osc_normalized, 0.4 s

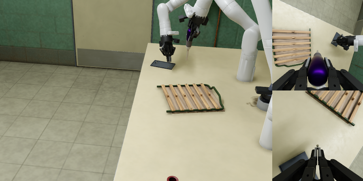R 536 -356 90, -20 43 -88, 67 71 20, 2. L 436 -94 340, 21 -32 -92, 23 -90 37, 36. Camera 543 1535 884, 9 -87 -48, -99 -12 3

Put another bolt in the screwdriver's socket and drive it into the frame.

[-0.187, 0.160, 0.046, 0.205, 0.195, -0.356, 0.98, 0.000, 0.000, 0.000, 0.000, 0.000, 0.000, 1.00]
